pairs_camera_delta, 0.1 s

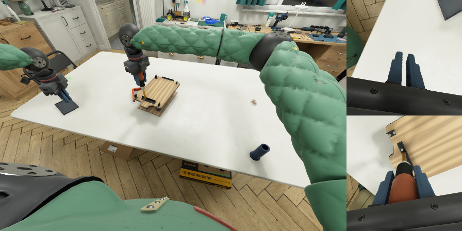R -167 -180 656, 0 63 78, 62 -61 49, 34. L -547 -83 648, -1 65 76, -9 -76 64, 9. Camera 604, 0 -65 -76

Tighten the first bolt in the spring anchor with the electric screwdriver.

R: position x=-10 y=-3 z=+3 rotation rx=+0.1 ry=+0.2 rz=+0.3 grip=-34 | L: position x=+0 y=+0 z=+0 grip=+1
